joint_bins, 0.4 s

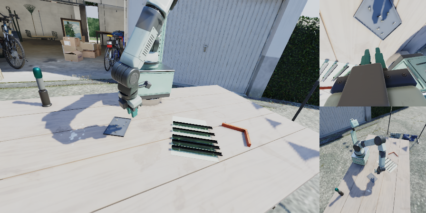R joints 8 53 -29 113 31 49 9, 303 -203 99, -34 22 -91, -88 -42 23, 17. Camera 861 -373 451, -77 43 -47, 43 90 11

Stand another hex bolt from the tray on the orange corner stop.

168 115 133 173 202 78 128 47
